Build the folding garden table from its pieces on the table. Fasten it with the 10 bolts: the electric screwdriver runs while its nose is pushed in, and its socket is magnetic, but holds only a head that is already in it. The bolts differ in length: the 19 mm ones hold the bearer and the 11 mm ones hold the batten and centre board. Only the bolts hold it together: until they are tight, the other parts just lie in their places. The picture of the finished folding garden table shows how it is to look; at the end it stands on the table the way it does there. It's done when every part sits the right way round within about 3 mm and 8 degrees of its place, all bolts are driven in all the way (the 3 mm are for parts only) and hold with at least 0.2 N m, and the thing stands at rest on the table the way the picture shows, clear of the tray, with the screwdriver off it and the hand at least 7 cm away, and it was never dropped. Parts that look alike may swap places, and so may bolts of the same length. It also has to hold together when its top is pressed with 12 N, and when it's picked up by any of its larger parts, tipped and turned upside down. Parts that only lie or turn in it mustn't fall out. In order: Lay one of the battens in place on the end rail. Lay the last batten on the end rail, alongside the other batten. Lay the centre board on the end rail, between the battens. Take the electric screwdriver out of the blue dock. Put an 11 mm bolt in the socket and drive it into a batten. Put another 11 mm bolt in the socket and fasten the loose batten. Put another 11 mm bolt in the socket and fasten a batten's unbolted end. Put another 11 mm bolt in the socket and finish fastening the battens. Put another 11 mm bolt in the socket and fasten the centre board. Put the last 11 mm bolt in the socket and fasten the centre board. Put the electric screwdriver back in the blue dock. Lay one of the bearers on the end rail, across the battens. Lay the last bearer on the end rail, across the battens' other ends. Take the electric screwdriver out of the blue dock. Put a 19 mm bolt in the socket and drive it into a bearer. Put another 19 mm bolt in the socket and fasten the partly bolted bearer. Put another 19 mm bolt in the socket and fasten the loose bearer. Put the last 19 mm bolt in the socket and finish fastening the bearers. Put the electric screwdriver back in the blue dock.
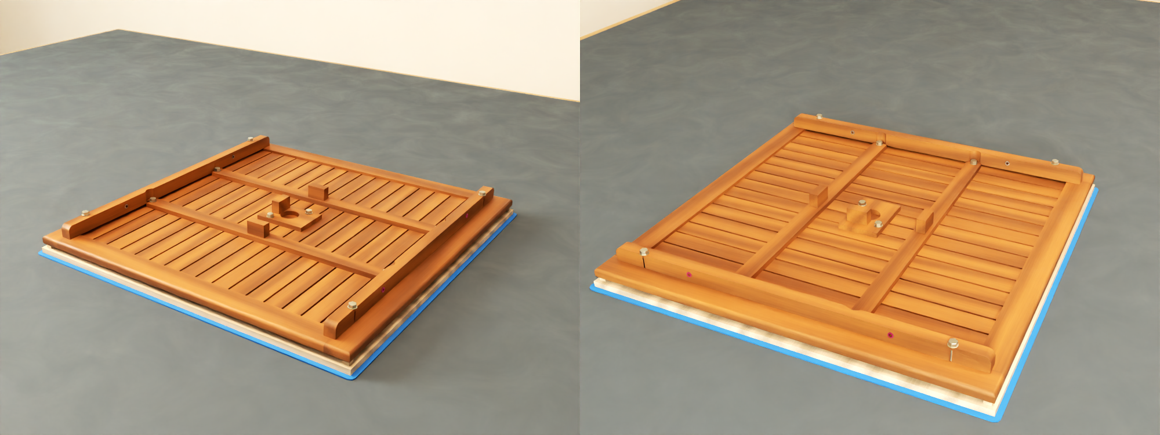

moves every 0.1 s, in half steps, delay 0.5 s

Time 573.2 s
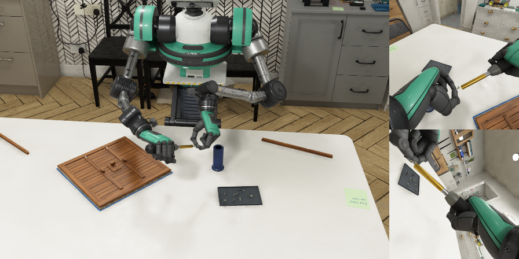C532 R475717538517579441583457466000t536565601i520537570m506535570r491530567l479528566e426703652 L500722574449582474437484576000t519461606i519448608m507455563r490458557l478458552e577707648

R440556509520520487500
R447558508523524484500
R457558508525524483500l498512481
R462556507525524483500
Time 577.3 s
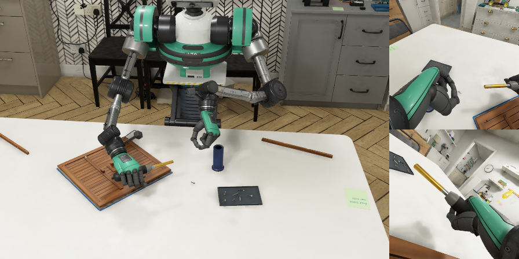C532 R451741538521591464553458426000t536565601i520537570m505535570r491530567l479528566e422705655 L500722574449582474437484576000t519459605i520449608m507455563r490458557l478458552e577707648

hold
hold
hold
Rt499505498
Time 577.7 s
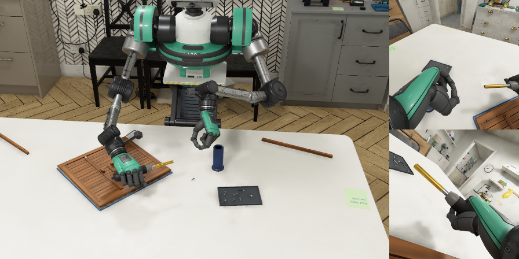C532 R451741538521591464553458426000t536565601i520537570m505535570r491530567l479528566e422705655 L500722574449582474437484576000t519459605i520449608m507455563r490458557l478458552e577707648

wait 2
Rl498513481 L506500499
L513500494501500498500
Rt498506496 L526500489502502497500
L539500480504502493500
L557502470507502490500
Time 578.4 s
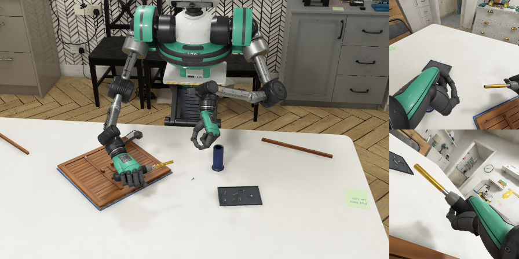C532 R451741538521591464553458426000t536565602i520537570m505535570r491530567l479528566e422705655 L500722574449582474437484576000t519459605i520449608m507455563r490458557l478458552e577707648

L570504462508502488500e530476493
Rm501508486 L580506457507502485500
L586506456508502484500
L585508460508502484500
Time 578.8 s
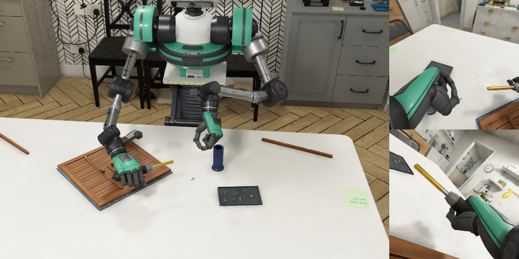C532 R451741538521591464553458426000t536565603i520537570m505535570r491530567l479528566e422705655 L502722573449582475437484576000t519459605i520449608m507455563r490458557l478458552e579706649

L583510463508502484500
Rm500508486 L578514472508502484500
L573518476506502483500e522478500
L563524484505502482500
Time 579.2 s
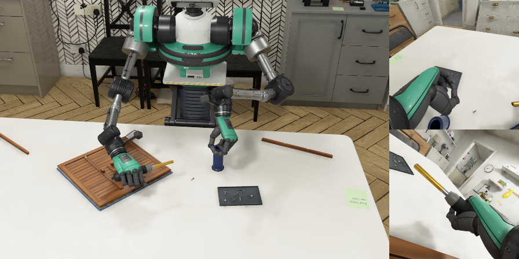C532 R451741538521591464553458426000t536565602i520537570m506535570r491530567l479528566e422705655 L518724564457588481437486576000t519459605i520449608m507455563r490458557l478458552e584702648

Rr498511484 L554528490505502482500
L539530494505500482500
L529530495503500481500
L518530495503500481500
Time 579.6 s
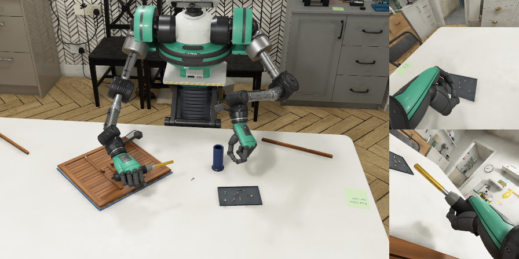C532 R451741538521591464553458426000t536565602i520537570m506535570r491530567l479528566e422705655 L534726558467593487437488577000t519459605i520449608m507455563r490458557l478458552e589698647

L512532496503502481500
Rt497506496m499508486 L505530492504502483500
L502528489504502483500
Rr499511484 L500526488504502483500
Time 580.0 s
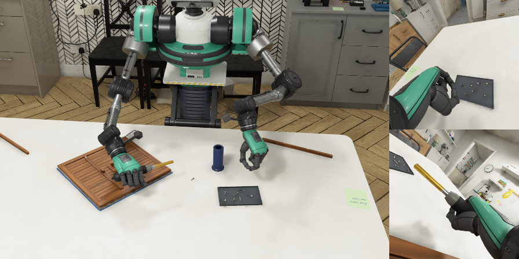C532 R451741538521591464553458426000t536565602i520537570m506535570r491530567l479528566e422705655 L544732556477597490437493577000t519459605i520449608m507455563r490458557l478458552e591696648

L502528489503502485500
L503532492503502488500
Rm500508486 L500534496501502491500
L501530498500500493500
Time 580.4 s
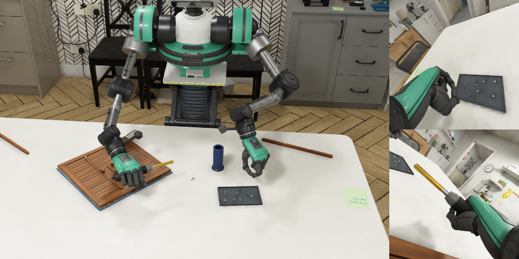C532 R451741538521591464553458426000t536565602i520537570m505535570r491530567l479528566e422705655 L547739554491599493437500578000t519459605i520449608m507455563r490458557l478458552e589696646

L500526500500500496500
Rt498505497 L500518500
L500512500
hold
